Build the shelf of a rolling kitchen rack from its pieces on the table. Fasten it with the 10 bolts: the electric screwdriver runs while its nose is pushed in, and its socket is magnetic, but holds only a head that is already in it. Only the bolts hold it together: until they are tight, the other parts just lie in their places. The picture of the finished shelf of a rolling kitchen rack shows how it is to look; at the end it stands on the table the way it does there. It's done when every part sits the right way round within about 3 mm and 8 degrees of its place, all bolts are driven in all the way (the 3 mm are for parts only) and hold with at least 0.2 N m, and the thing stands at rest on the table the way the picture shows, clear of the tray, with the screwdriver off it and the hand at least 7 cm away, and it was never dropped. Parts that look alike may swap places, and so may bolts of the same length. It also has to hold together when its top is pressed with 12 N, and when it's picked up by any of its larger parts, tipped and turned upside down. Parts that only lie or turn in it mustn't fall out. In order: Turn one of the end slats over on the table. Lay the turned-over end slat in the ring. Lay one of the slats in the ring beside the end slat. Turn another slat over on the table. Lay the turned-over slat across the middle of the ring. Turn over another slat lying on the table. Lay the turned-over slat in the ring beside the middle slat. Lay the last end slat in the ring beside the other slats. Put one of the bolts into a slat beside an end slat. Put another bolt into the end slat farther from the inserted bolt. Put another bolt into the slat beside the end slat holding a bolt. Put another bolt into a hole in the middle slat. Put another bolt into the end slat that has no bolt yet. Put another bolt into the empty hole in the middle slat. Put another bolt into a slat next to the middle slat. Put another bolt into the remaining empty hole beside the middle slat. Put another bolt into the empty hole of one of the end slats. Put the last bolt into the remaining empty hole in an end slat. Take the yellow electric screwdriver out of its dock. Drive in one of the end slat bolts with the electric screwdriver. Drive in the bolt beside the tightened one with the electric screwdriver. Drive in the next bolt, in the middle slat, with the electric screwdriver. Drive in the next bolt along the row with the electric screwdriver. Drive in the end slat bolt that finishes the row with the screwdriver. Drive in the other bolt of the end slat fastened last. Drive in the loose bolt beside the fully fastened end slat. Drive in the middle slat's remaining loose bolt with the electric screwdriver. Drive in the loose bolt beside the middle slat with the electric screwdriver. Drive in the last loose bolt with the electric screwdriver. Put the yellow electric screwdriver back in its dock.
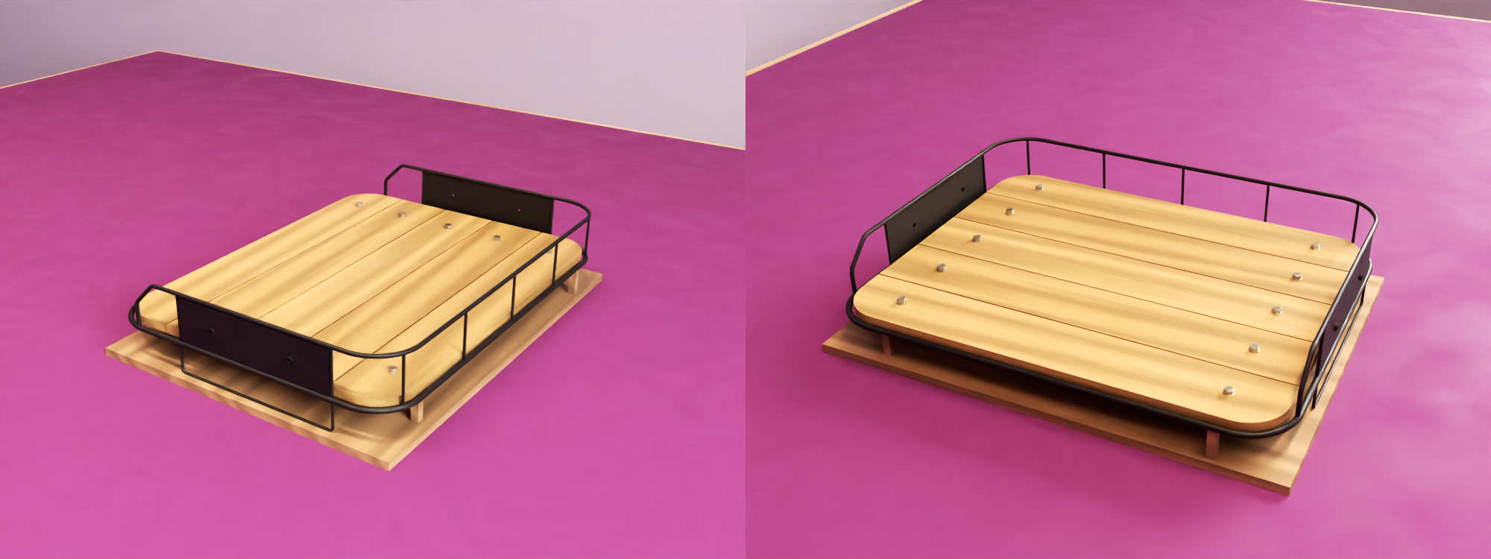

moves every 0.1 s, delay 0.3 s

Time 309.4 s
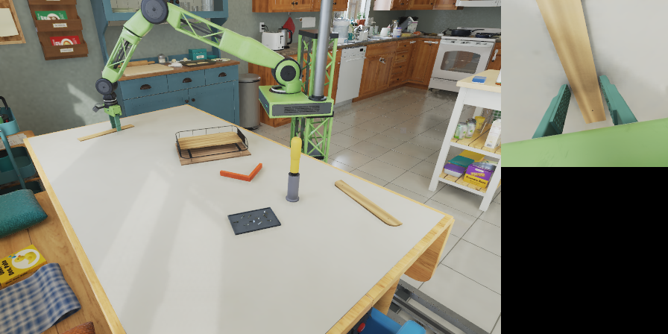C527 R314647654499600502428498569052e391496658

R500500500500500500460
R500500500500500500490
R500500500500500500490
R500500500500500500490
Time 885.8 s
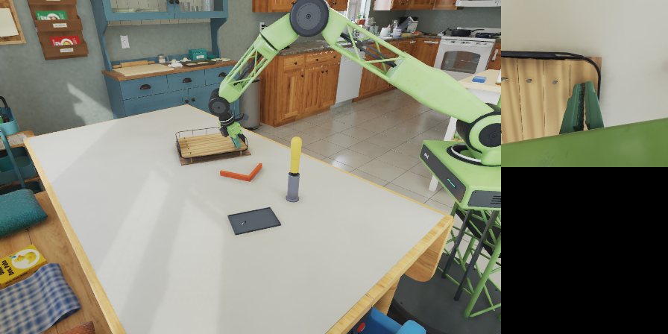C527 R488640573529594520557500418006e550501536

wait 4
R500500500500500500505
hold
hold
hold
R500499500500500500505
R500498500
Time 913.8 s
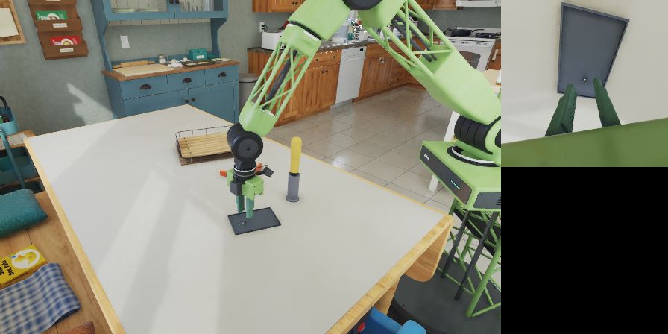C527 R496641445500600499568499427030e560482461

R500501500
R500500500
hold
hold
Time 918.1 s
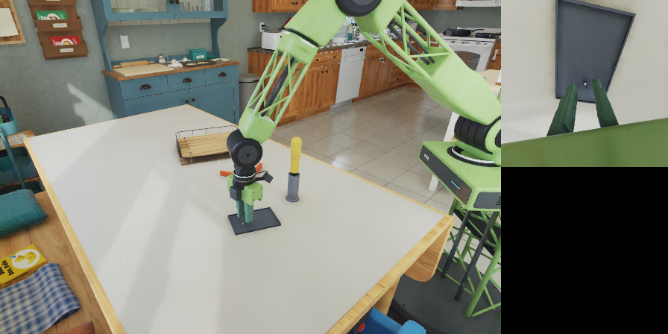C527 R496645445500600499567500426019e558485460

R500506500500499500500
R502504501
R502503500
R501502500
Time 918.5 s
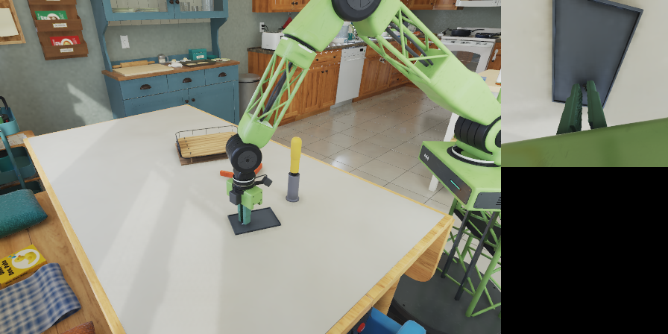C527 R496648445500600500568500427011e557487460

hold
R500500500500500500489
hold
hold
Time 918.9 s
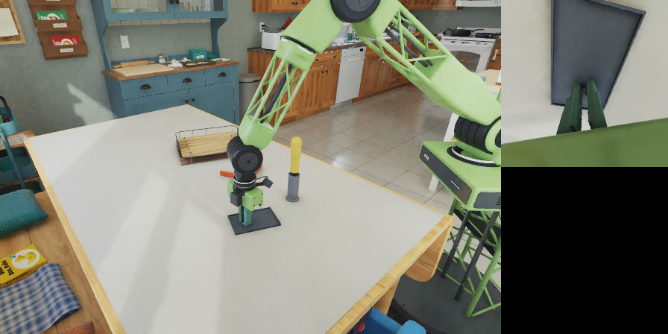C527 R496649445500600500569500427011e556488460

hold
hold
hold
hold
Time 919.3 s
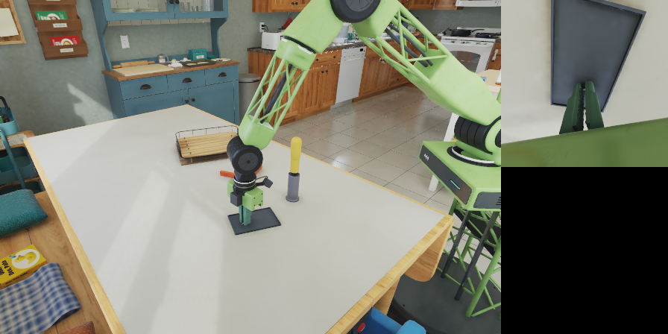C527 R496649445500600500569500427006e556488460

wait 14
R500498500
R500497500
R500496500
R500496500
R500494500500498500500
R500494500500495500500
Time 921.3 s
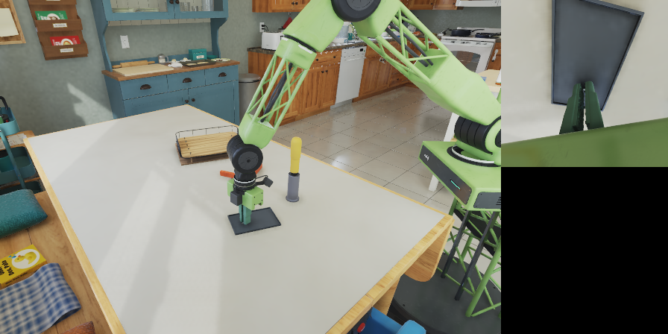C527 R496648445500600500569500427006e557487460

R501495500500491500500
R501497500500486500500
R500499500500483500500
R500500500500483500500
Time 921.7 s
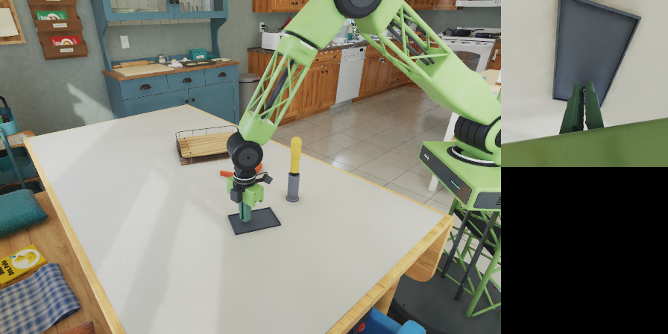C527 R496646445500600500573500431006e558486460

R501501500500483500500
R501500500500482500500
R501500499500482500500
R501500499500482500500
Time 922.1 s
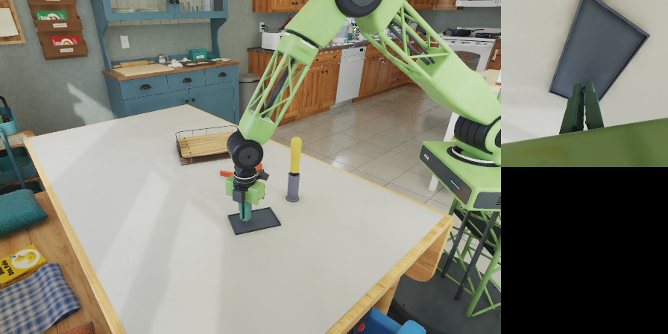C527 R496645445500600500589500454006e558485460

R501501500500482500500
R500501500500482500500
R500500500500482500500
R500500499500483500500
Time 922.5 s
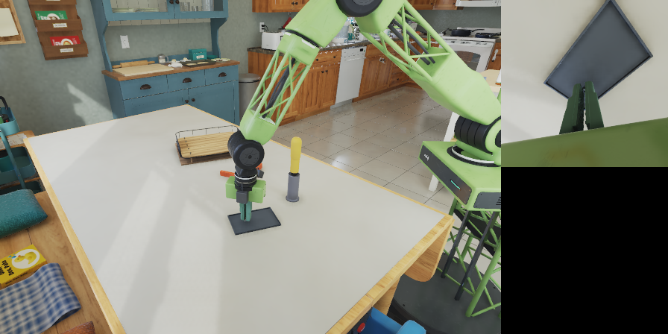C527 R497645445500600500597500477006e558485460

R500500499500483500500
R500500500500485500500
R501500500500488500500
R501500500500493500500
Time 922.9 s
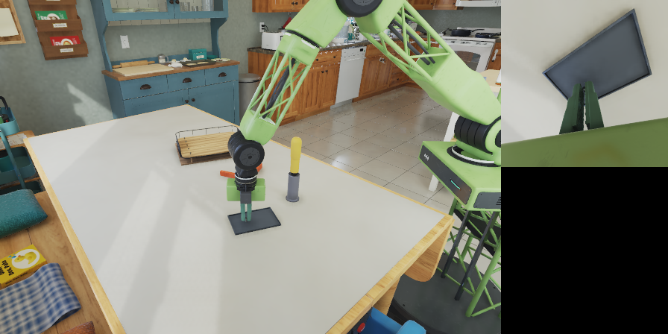C527 R497645445500600500600500507006e558485459

R500500500500497500500
hold
hold
hold
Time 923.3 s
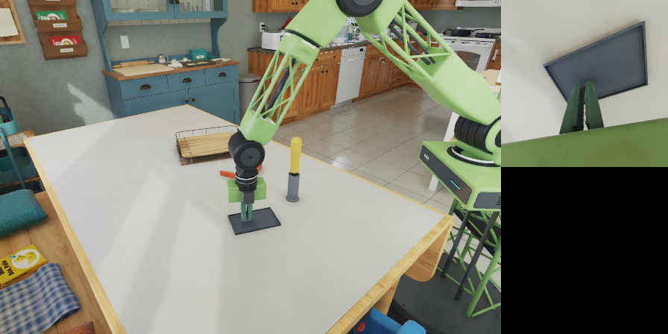C527 R497645445500600500598500519006e558485459

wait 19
R500501500
R500502500
R500504500
R500505500
R500506501
R500505501
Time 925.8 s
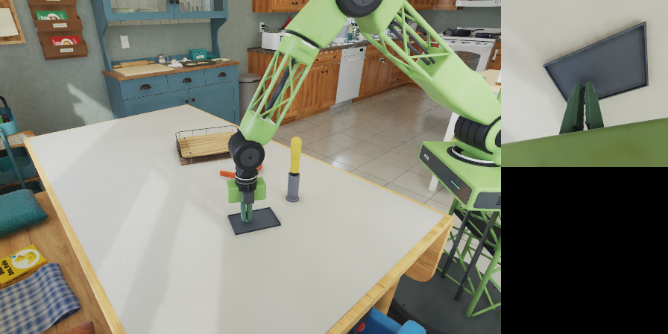C527 R497646445500600500598500519006e558485460

R500504500
R500502500
R500501500500500500514
R500500500500500500505
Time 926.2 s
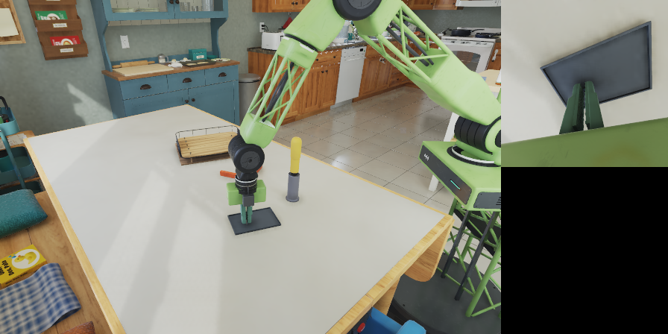C527 R497648445500600500598500519006e557487459

R500500500
hold
hold
R500498500
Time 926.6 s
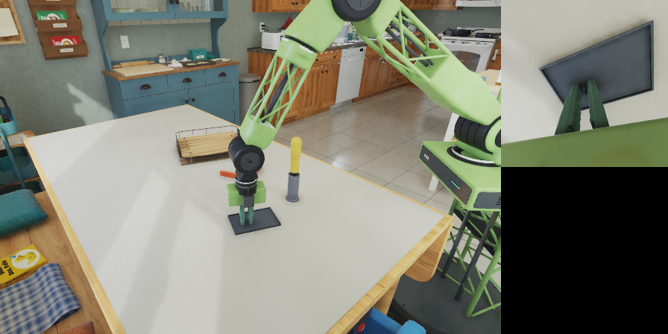C527 R497649445500600500598500519011e557487459

R500496500500500500506
R500492500
R500491500500500500517
R500492500
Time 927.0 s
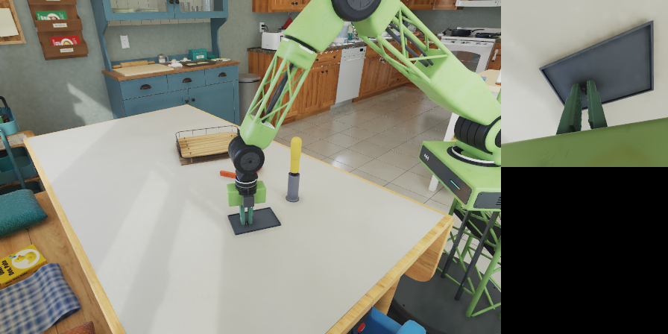C527 R497648445500600500598500519011e557486459

R500495500
R500497500
hold
hold
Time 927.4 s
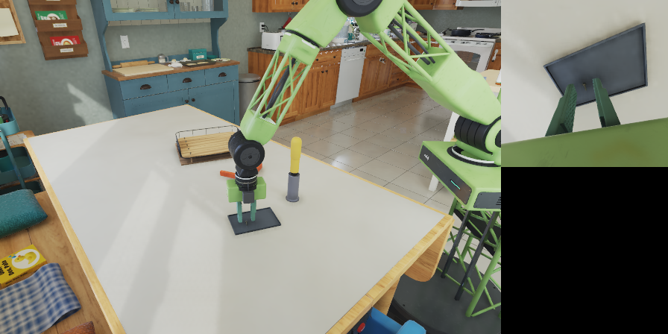C527 R497645445500600500598500519030e559484460

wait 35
R500497500
R500490499499500499500
R501486499498500497500
R502486499496501493500
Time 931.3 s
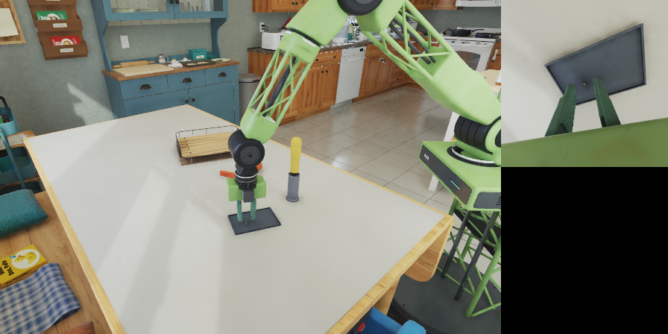C527 R497644445500600500598500519030e559484460

R503490499493502490500
R504495499490503488500
R504499499488503488500
R502500497486502490500
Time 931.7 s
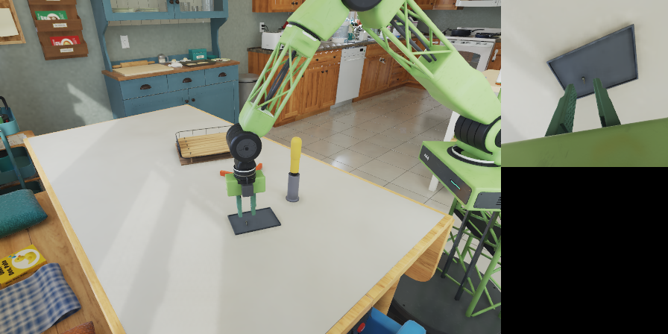C527 R498639445505600497598495518030e560482462

R502500497484502491500
R502500497484503492500
R501500497483503494500
R501498497482503496500
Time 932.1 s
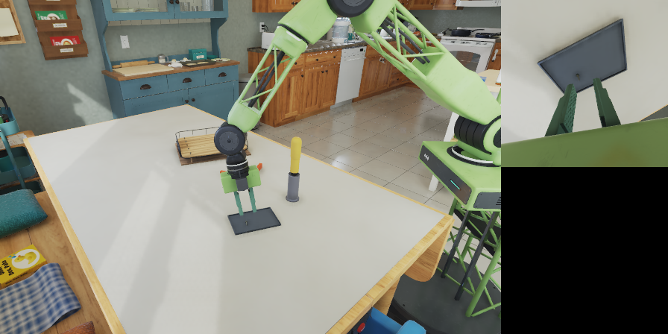C527 R499638444521596481597482517030e556486469

R500498498482504498500
R499498497483504500500
R499498497483504501500
R498498497483505502500
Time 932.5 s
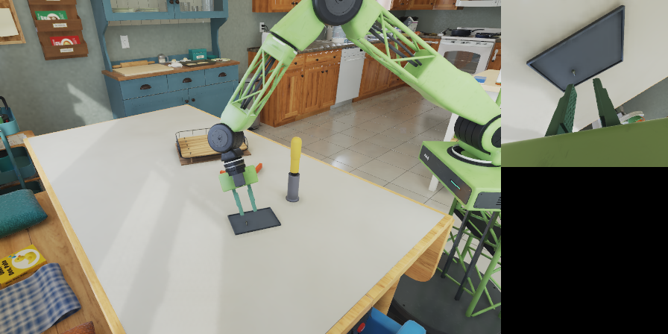C527 R500637443529586457596477518030e551491477

R498498498483506504500
R498497498484506505500
R497498499485506506500
R496498499486507507500
